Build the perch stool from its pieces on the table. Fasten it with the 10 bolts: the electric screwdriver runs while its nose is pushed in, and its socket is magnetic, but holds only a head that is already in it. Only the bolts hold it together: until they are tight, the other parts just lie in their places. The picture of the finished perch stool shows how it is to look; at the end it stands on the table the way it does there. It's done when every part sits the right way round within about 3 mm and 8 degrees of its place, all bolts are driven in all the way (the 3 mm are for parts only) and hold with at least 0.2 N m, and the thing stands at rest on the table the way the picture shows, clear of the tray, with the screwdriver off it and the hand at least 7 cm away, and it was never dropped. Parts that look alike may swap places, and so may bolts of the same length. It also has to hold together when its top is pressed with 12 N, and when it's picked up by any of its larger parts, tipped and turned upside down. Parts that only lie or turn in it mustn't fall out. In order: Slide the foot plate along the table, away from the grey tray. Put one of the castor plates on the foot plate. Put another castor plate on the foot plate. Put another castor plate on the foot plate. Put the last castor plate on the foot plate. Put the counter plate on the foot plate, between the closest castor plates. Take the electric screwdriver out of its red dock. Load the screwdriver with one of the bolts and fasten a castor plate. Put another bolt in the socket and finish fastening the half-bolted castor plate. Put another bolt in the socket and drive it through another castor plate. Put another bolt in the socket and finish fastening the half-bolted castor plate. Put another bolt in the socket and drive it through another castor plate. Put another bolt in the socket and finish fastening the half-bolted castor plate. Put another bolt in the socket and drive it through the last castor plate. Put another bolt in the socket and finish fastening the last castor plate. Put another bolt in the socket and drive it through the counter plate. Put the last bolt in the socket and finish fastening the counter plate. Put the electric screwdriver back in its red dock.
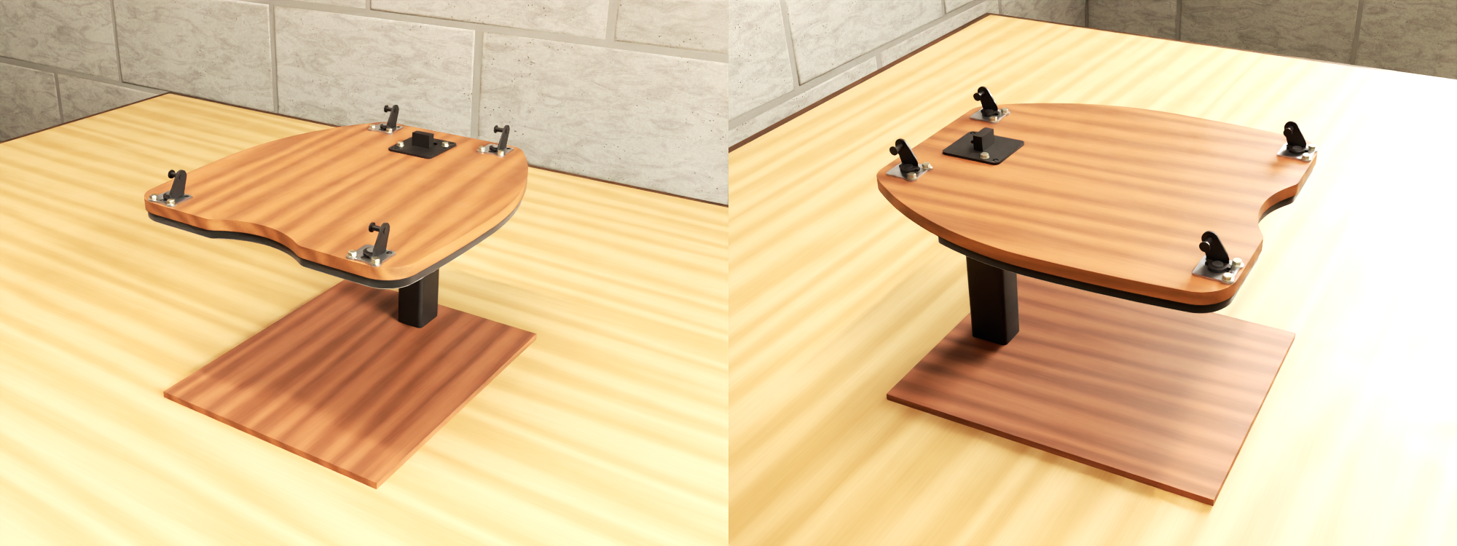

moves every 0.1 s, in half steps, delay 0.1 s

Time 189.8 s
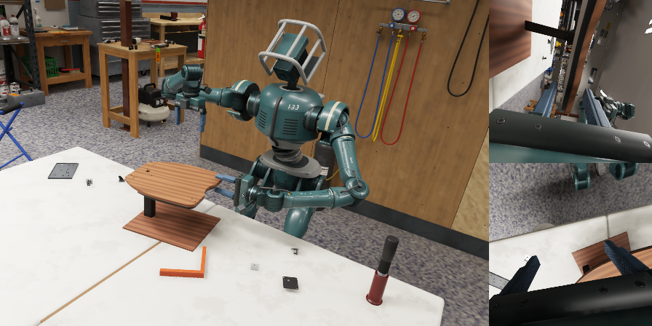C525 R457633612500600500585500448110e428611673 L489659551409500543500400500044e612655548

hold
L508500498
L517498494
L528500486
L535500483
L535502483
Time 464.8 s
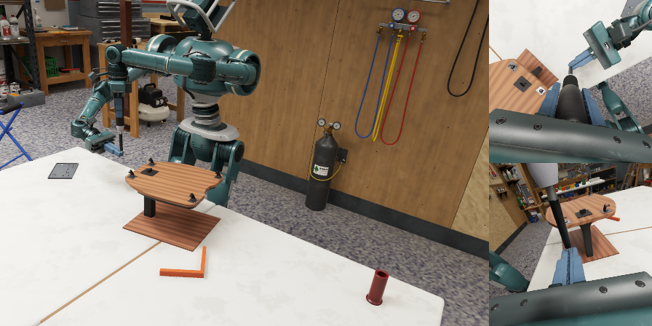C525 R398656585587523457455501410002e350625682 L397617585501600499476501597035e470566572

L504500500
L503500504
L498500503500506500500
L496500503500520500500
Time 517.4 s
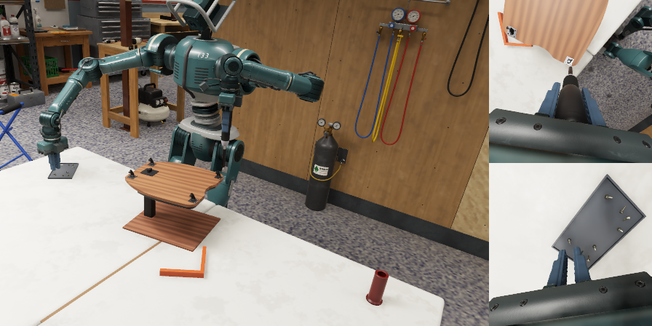C525 R318694616500600500548500588012e339599676 L494612559500600499512501599035e564575582

hold
hold
hold
hold
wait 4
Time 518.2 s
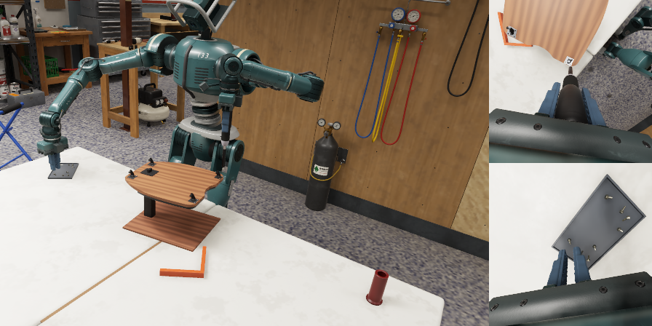C525 R318694616500600500548500588012e339599676 L494612559500600499512501599035e564575582

hold
hold
hold
hold
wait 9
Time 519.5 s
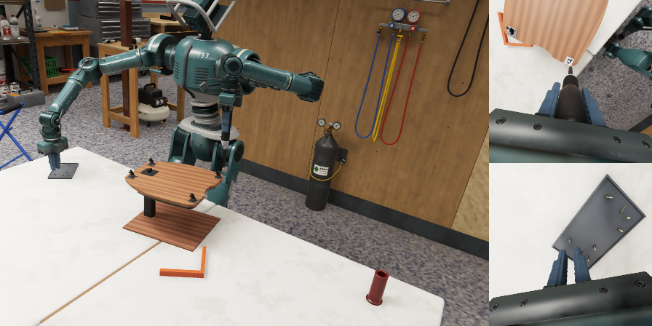C525 R318694616500600500548500588012e339599676 L494612559500600499512501599035e564575582

hold
hold
hold
hold
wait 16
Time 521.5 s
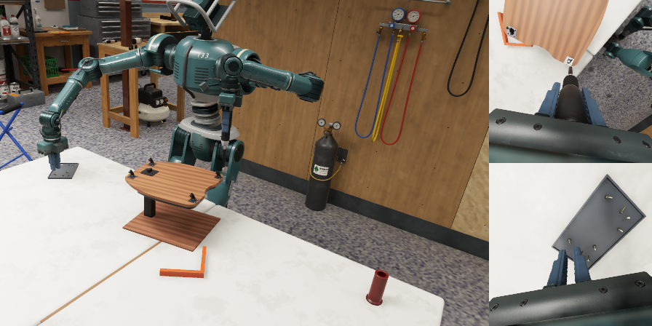C525 R318694616500600500548500588012e339599676 L494612559500600499512501599035e564575582

hold
hold
hold
hold
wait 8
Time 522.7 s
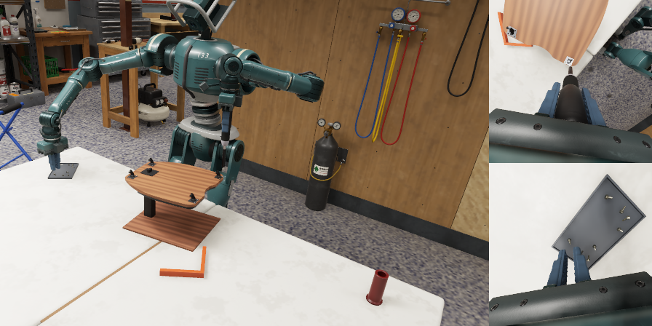C525 R318694616500600500548500588012e339599676 L494612559500600499512501599035e564575582

hold
hold
hold
hold
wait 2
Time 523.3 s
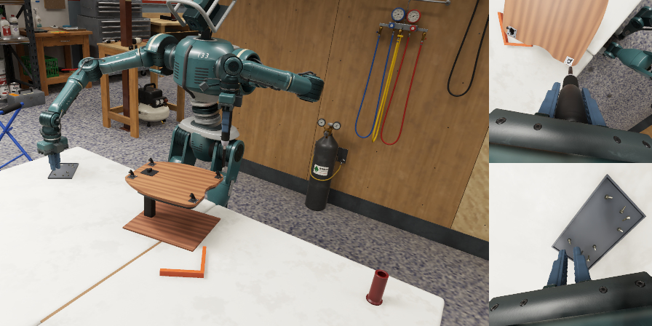C525 R318694616500600500548500588012e339599676 L494612559500600499512501599035e564575582

hold
hold
hold
hold
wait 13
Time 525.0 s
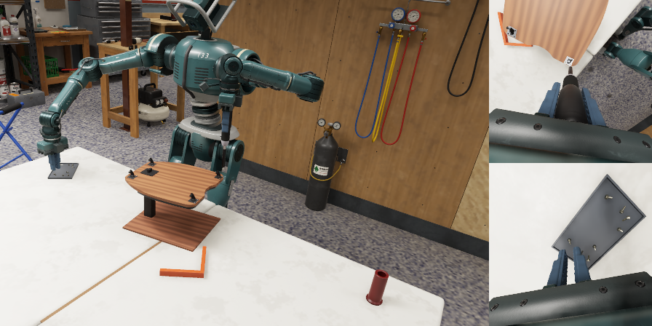C525 R318694616500600500548500588012e339599676 L494612559500600499512501599035e564575582

L502500501
L502504501
L500512500
L499516497
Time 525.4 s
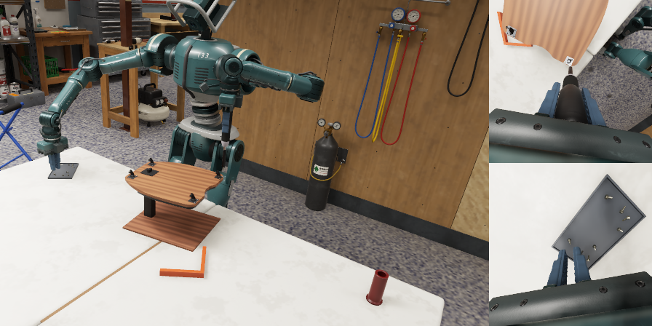C525 R318694616500600500548500588012e339599676 L495613559500600499512501599035e564575583

L501518498
L501518498
L500516500
L500514500
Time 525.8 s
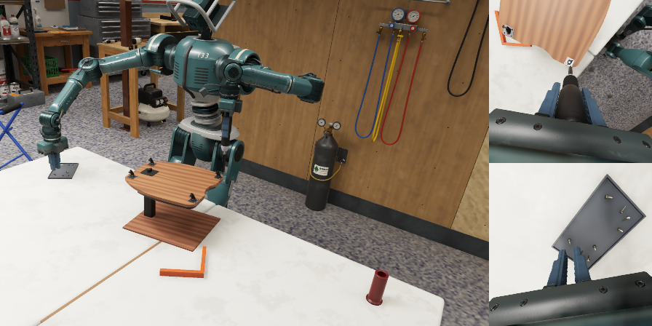C525 R318694616500600500548500588012e339599676 L495617559500600499512501599035e565576583

L499510502
L498508503
L496504503
L496500503
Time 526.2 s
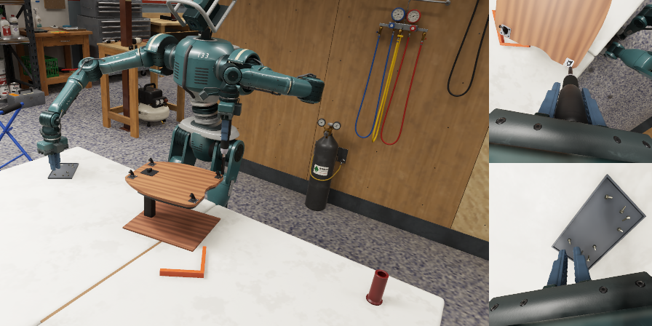C525 R318694616500600500548500588012e339599676 L494620559500600499512501599035e565576583

L497498501
L498498499
L500498496
L502498497
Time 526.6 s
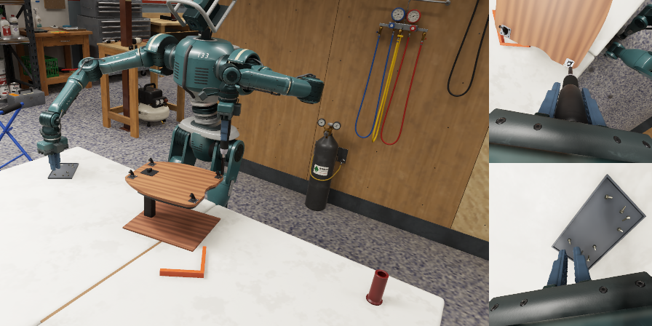C525 R318694616500600500548500588012e339599676 L494620559500600499512501599035e565576583

L503498499
L503498504
hold
L499500502
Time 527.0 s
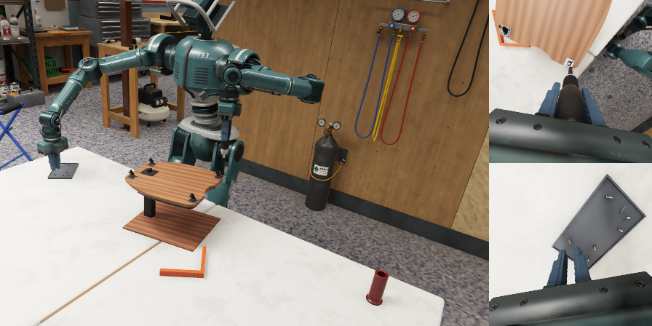C525 R318694616500600500548500588012e339599676 L494620559500600499513501599035e565576583

L498500499
hold
hold
hold
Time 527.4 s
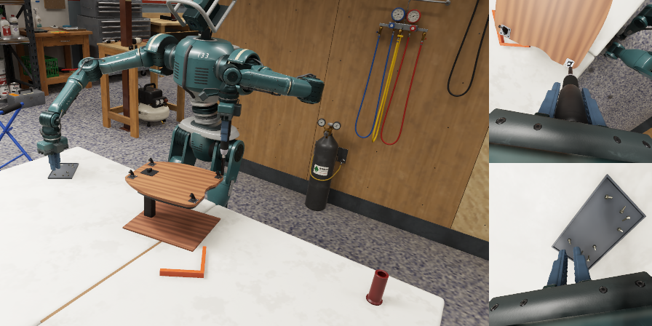C525 R318694616500600500548500588012e339599676 L494620559500600499512501599035e565576583

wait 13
R500502500
R500508500 L500504500
R502514501 L500510500
R503522499500502500500 L500510500
R501526498 L500512500
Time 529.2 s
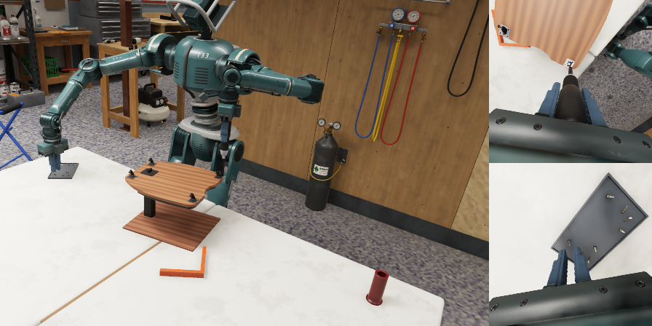C525 R318696616500600500548500588012e340599676 L494621559500600499512501599035e565577583

R499524497500502500500
R500520500
R500516500 L500508500
R499512502
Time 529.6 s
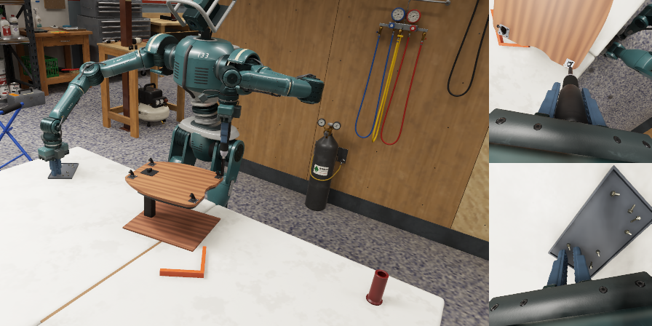C525 R318700616500600500549500587012e341603674 L494622559500600499512501599035e565577583

hold
R500502500
R500502500500500500488
L502508501
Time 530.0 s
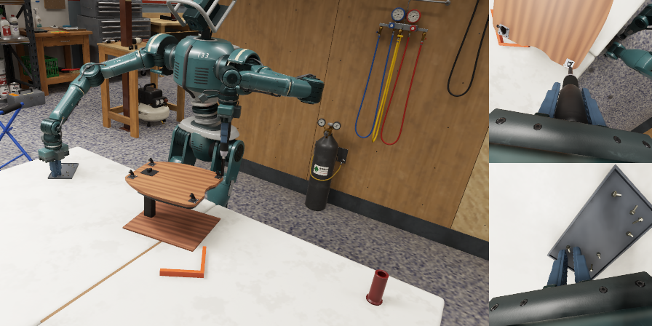C525 R318701616500600500549500587012e342604673 L494622559500600499512501599035e565577583

hold
hold
hold
hold
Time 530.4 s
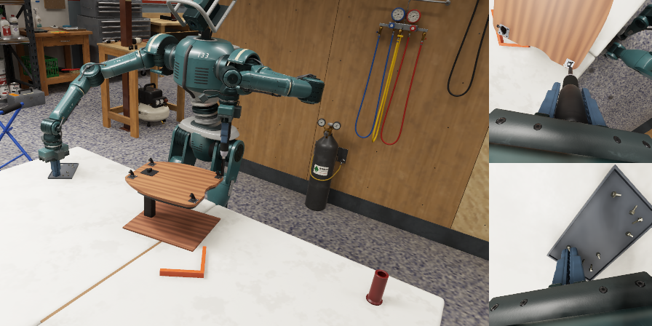C525 R318701617500600500549500587002e342604674 L494622559500600499512501599035e565577584

L500508500
hold
L500510500
L501508498
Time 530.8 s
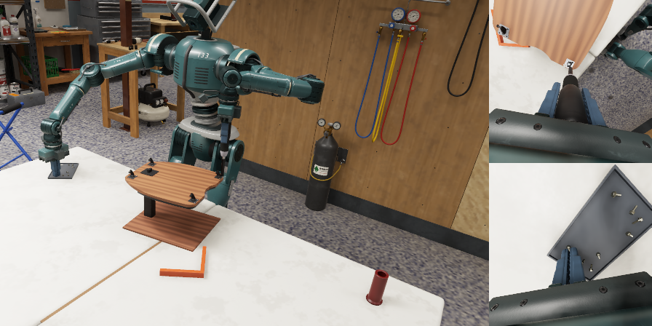C525 R318701616500600500549500587002e342604673 L494622559500600499512501599035e565577583

R501500498
R501490498
R501476498 L501508498
R500466500
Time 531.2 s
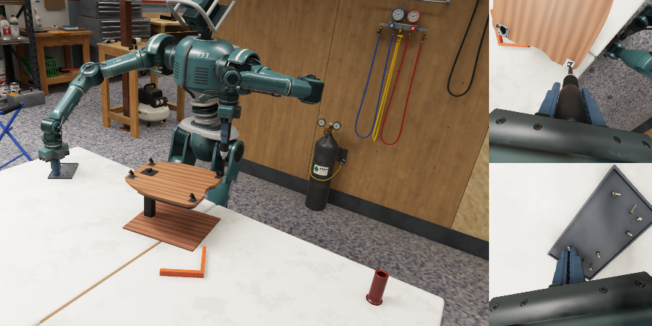C525 R318700616500600500549500587002e341603674 L494622559500600499512501599035e565577583

R498464499
R498470499
R498478499 L498508499
R501490498
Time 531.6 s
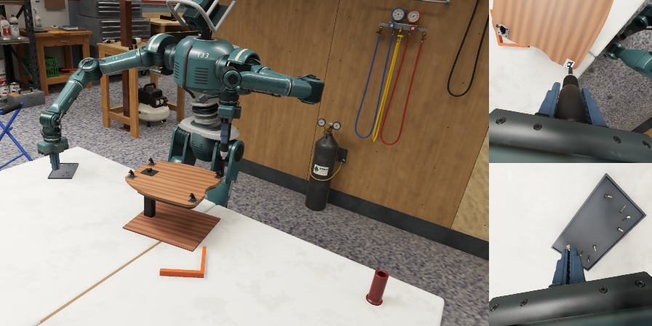C525 R318693616500600500549500587002e339599676 L494622559500600499512501599035e565577583

L500506500
hold
hold
L502508501
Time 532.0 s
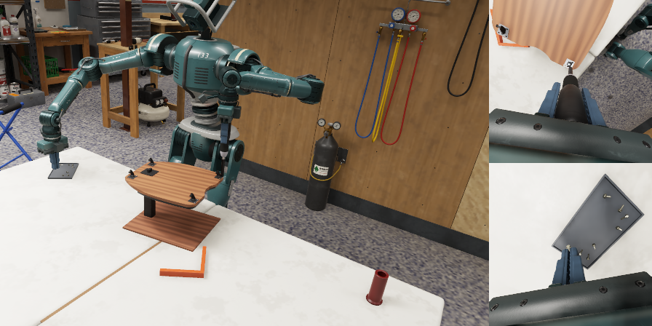C525 R318693616500600500549500587002e339598677 L494622559500600499512501599035e565577583

R500500500
hold
L500508500
hold
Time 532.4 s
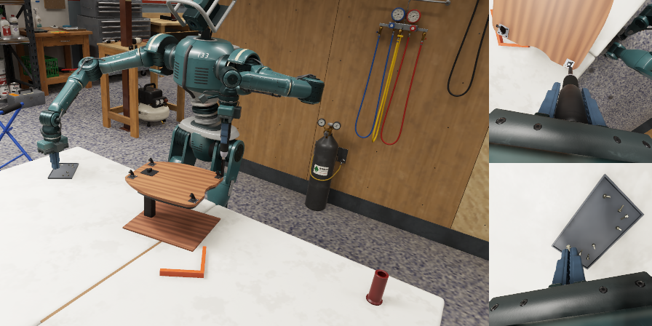C525 R318693616500600500549500587002e339598677 L494622559500600499512501599035e565577584

hold
hold
hold
hold
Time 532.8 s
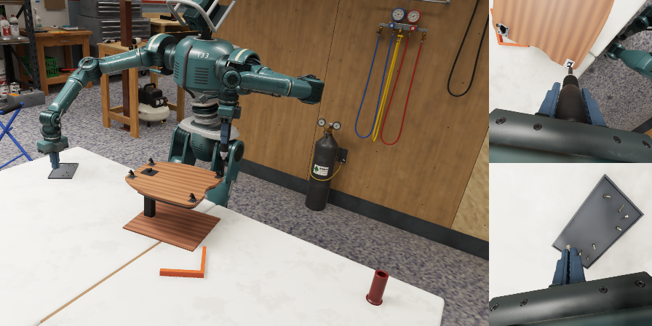C525 R318693616500600500549500587002e339598677 L494622559500600499512501599035e565577583

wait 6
L500506500
L500496500
L500482500
L502468501
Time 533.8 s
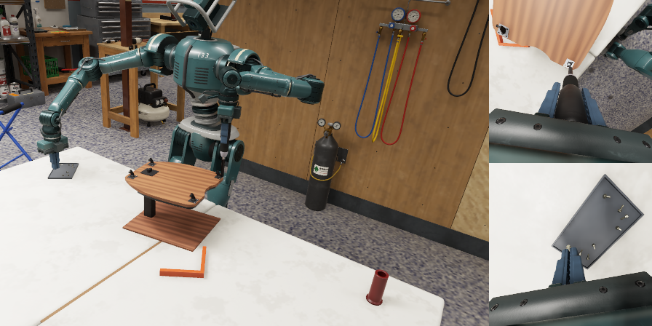C525 R318693616500600500549500587002e339598677 L494622559500600499512501599035e565577583

L502456501
L499460502
L497468501e496486495
L498476499
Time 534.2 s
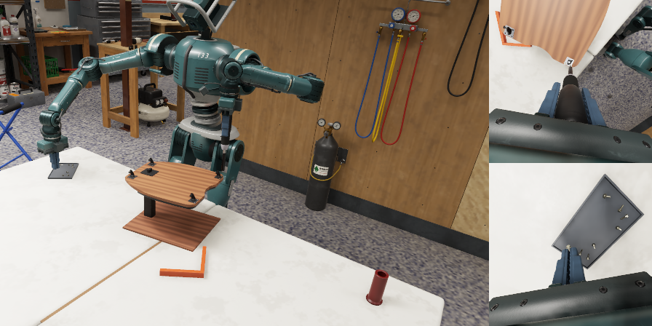C525 R318693616500600500549500587002e339598677 L494615559500600499512501599035e564576583

L498482499
R502502501 L500490500
hold
hold
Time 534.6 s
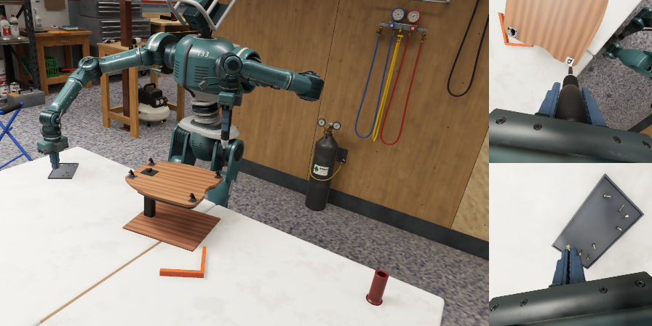C525 R318693616500600500549500587002e339598676 L494611559500600499512501599035e564574582

hold
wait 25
R508498498497492496500 L491496504
R521492491495478493500 L477494508500498500500
R536488485492460486500 L461490513
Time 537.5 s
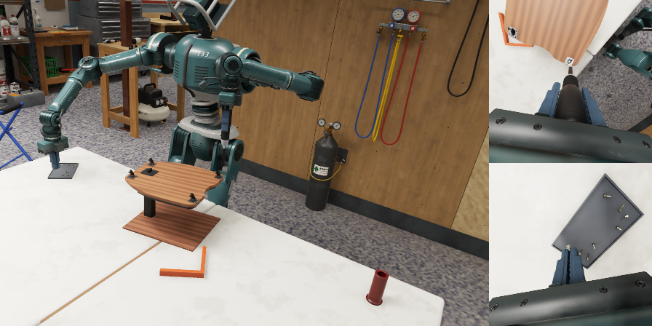C525 R319692616501600499547500588002e339598677 L494611559500600499512501599035e563574582

R550484480486446481500 L448486515500496500500
R561480477479434479500 L433484518500494500500
R566474475473426478500 L420482520500494500500
R570470473469422478500 L414480523500494500500
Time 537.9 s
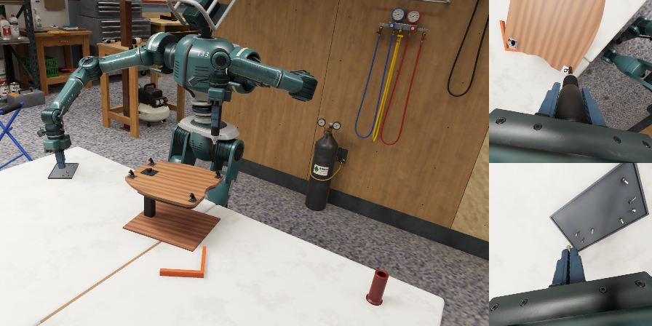C525 R329689612514599492513506599002e338598679 L483609562500600499509501600035e555573575

R566470472465424481500 L415480526500494500500
R567468471460426482500 L415482526499492502500e416478465
R570468473454426484500 L410484526499492502500
R570470473450428486500 L409490523500494500500
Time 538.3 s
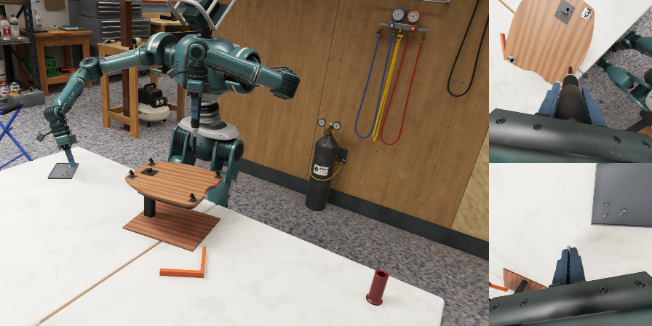C525 R343683606535592482462531587002e338599682 L465605567500600499505501600035e538569566

R568472472449430490500 L411498524500494500500
R569468470443434491500 L412498522499494502500
R573466472440436492500 L412498522499492502500e412484494
R574464475437438495500 L410502526500492500500
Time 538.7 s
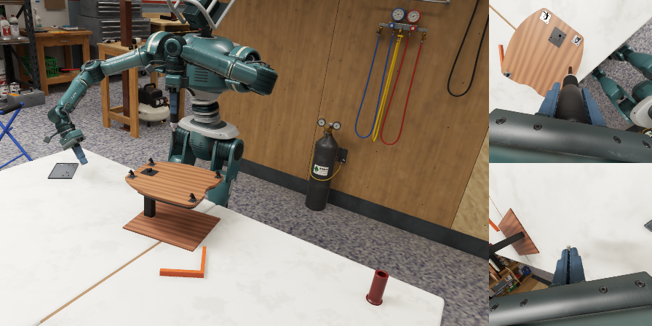C525 R358676600554579472432561542002e340603684 L446604572500600499500501600035e518567561

R573462476434442495500 L410506530500494500500
R571462475430448498500 L411510528499494502500
R568468476428452499500 L415514526499494502500
R567468473425454499500 L418518523502494501500
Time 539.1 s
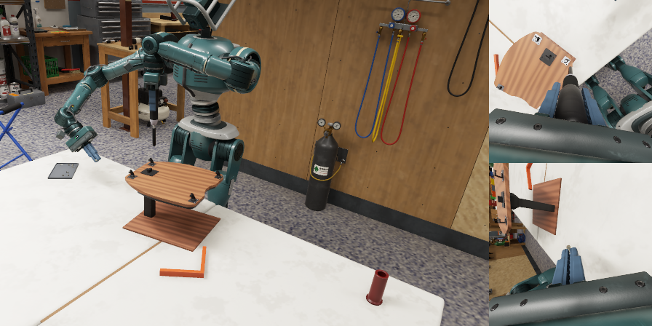C525 R373669595570562465429568480002e342609685 L427606577500600499495501600035e499565562

R565468474424458501500 L421518523502494501500
R559468476425464504500 L426518523499494502500
R556470478427472503500 L431516521499494502500
R547472481435478503500 L439512519500494500500
